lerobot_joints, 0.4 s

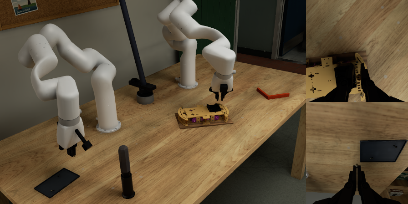R joints 36 -47 -83 135 -56 77 -19, 240 -657 112, -22 1 -98, 9 -100 -3, 2. L joints 92 39 -68 113 28 77 -40, 427 118 105, -28 26 -92, 75 66 -3, 16. Camera 1227 -1187 815, -63 64 -44, 73 68 -6
{"right_j1.pos": 35.9, "right_j2.pos": -47.1, "right_j3.pos": -83.4, "right_j4.pos": 134.9, "right_j5.pos": -56.2, "right_j6.pos": 77.5, "right_j7.pos": -19.2, "right_grip.pos": 2, "left_j1.pos": 91.5, "left_j2.pos": 38.6, "left_j3.pos": -68.5, "left_j4.pos": 112.9, "left_j5.pos": 27.9, "left_j6.pos": 76.9, "left_j7.pos": -40.2, "left_grip.pos": 18}

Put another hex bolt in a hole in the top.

{"right_j1.pos": 30.2, "right_j2.pos": -54.0, "right_j3.pos": -68.9, "right_j4.pos": 145.2, "right_j5.pos": -50.5, "right_j6.pos": 77.0, "right_j7.pos": -16.7, "right_grip.pos": 0, "left_j1.pos": 81.3, "left_j2.pos": 40.4, "left_j3.pos": -64.6, "left_j4.pos": 104.6, "left_j5.pos": 36.4, "left_j6.pos": 85.1, "left_j7.pos": -32.2, "left_grip.pos": 14}
